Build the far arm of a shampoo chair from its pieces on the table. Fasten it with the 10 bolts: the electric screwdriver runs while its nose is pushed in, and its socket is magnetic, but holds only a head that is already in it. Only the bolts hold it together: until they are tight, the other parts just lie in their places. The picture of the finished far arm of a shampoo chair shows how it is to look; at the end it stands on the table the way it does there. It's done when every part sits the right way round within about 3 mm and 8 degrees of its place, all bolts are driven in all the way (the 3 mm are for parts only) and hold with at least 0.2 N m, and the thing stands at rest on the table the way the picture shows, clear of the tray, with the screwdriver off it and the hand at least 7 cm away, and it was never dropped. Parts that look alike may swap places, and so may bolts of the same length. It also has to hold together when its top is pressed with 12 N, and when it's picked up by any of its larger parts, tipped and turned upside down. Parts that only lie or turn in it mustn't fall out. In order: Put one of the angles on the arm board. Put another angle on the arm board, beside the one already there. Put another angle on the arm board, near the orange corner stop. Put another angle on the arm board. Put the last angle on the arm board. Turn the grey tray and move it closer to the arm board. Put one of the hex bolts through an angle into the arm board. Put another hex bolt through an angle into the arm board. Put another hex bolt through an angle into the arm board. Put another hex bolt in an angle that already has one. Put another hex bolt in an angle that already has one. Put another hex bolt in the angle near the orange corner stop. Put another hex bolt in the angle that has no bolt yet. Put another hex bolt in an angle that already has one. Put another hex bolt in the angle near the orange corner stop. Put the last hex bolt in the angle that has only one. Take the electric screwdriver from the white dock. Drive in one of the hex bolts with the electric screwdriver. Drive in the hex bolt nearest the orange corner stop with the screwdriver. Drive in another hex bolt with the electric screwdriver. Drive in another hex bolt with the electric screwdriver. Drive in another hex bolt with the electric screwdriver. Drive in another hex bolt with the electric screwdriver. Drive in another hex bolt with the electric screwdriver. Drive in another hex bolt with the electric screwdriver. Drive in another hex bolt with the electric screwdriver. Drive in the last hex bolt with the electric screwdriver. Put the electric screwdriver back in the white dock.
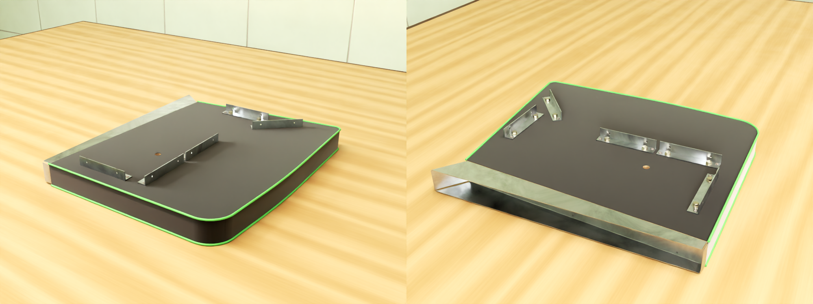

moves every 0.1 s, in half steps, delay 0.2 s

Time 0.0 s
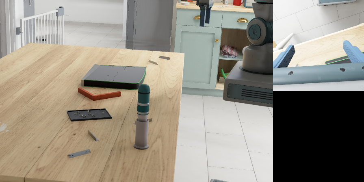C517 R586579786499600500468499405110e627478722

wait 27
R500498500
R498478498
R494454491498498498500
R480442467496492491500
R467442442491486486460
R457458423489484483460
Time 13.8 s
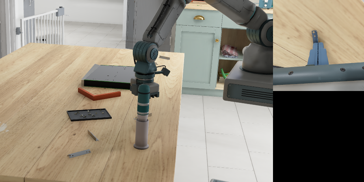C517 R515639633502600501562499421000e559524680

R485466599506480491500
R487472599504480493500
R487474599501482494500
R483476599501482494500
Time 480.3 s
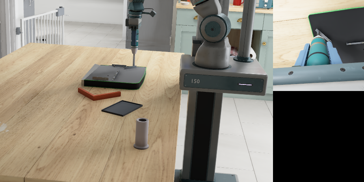C517 R504609798500600500488500401036e539493743

hold
hold
hold
hold
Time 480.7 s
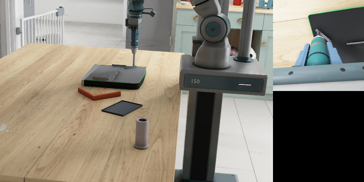C517 R504609798500600500487500401036e538493742

hold
hold
hold
hold
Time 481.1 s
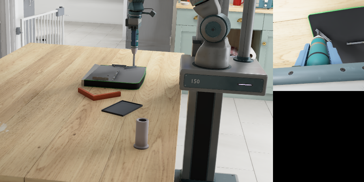C517 R504609798500600500487500401036e538493742

hold
hold
hold
hold
hold
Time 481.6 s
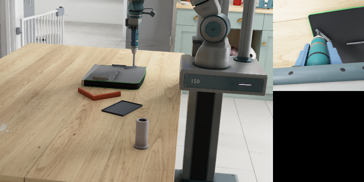C517 R504609798500600500487500401036e538493742

R500500498
R500492498
R500482500
R500474500
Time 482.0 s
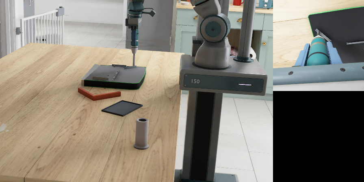C517 R504608798500600500487500401036e538493741

R493466496
R482464490
R461476480
R440496467498500502500
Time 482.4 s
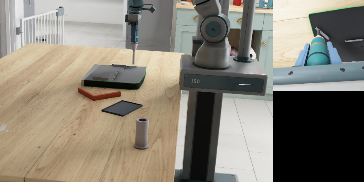C517 R503603797500600501487501401036e540491740

R443512470
R471516484
R493512494
hold
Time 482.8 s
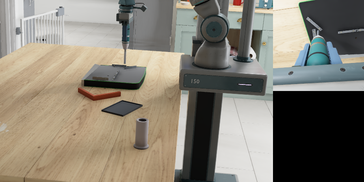C517 R492603792500600500487500401036e537493737

hold
hold
hold
hold
hold
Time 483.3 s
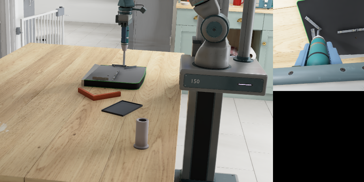C517 R492604791499600500487499401036e535493737

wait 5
R504500499
R511502496502500500500
R513504495
R509504496
R504506499
R502506500
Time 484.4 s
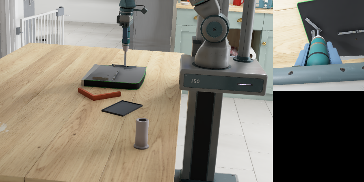C517 R494605791499600500487500401036e536493737

R502504500
R500502500
R500502500
hold
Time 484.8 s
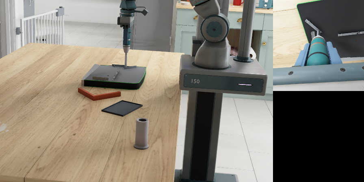C517 R495607791499600500487500401036e536493737

R500502500
hold
hold
hold
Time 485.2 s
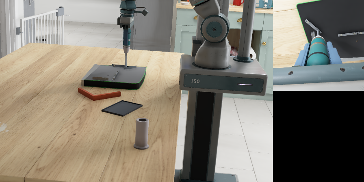C517 R495607791499600500487500401036e536493737

hold
R500500498500504500500
R500500498500520500500
R498500498500532500500
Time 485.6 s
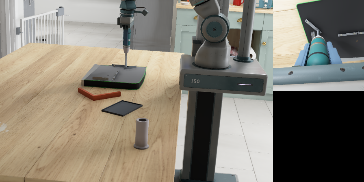C517 R495607791499600500487500401036e536493737

R498500500500538500500
R500500500500538500500
R500498500500538502500
R502498500500538502500
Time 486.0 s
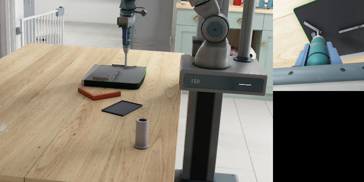C517 R494607790500600501467501406036e534494735

R502498500500538500500
R502498502500538500500
R502498502500538500500
R502498502500538500500
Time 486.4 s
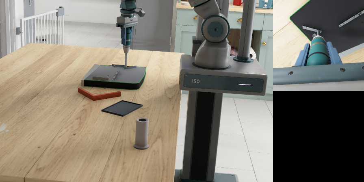C517 R494607790499600501445500417036e533494734

R500498502500538500500
R500498500500536500500
R500498500500536500500
R500498500500538500500
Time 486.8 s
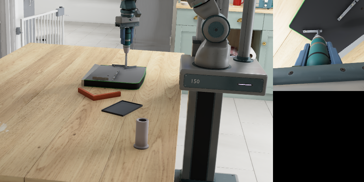C517 R494607790499600501423500436036e531496732

R498498500500538500500
R498500500500538500500
R500500500500538500500
R502498500500532500500
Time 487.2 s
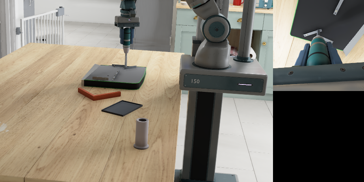C517 R494607790500600501408500460036e529497730

R500498500500518500500
R500498500
hold
hold
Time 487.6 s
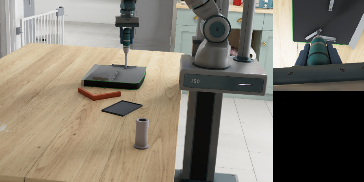C517 R494607790500600501401500485036e527498728

hold
R502500500
R500504500
R500506500
R500510500
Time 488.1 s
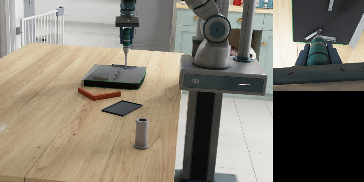C517 R494607790500600501401500485036e527498728

R500510500
R500510500
hold
hold
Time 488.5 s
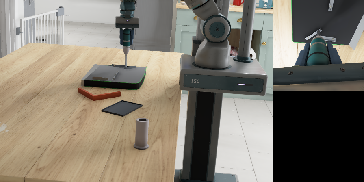C517 R494608790500600501401500485036e526499729

hold
hold
hold
R500508500
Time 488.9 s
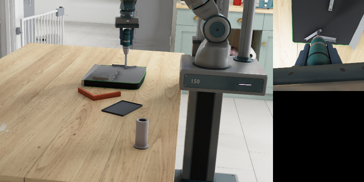C517 R494608790500600501401501485036e526499729

hold
hold
hold
hold
